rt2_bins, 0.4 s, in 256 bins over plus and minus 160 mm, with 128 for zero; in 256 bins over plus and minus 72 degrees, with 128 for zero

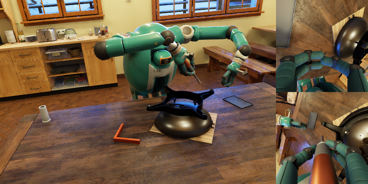R 450 -7 273, 0 62 -79, 33 -74 -58, 18, tips 0 -19 146, 12 16 146, -12 17 146. L 439 242 122, 1 -59 -81, 27 -77 57, 0, tips 0 6 128, 12 -5 129, -12 -5 129. Base. Camera 1248 -638 614, -85 34 -41, 41 91 -8

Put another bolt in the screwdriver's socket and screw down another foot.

0 124 178 116 143 123 133 248 128 128 128 128 128 128 128 128 128 128 115 142 127 88 79 254 128 128 128 128 128 128 128 128 128 128 128 128
